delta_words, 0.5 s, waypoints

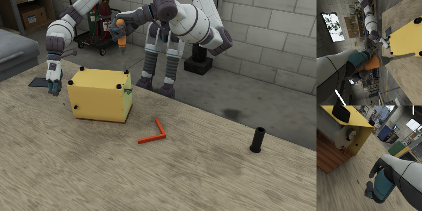R -524 788 1203, -8 100 -4, 0 -4 -100, 5, tips 24 40 133, 26 77 135, 9 55 93. L -191 418 1017, -64 45 -62, 71 4 -71, 0, tips 85 -117 98, 31 -39 87, 7 -40 73. Base. Camera 856, 0 58 81, 100 0 0

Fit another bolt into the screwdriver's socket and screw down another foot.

R right 4 down 21 near 7 tipaway 2 cw 17 tipright 5 close 1t500500500i500500500m500500499 L up 1 away 1 tipaway 0t498500501i501500493m500495497 B500500500
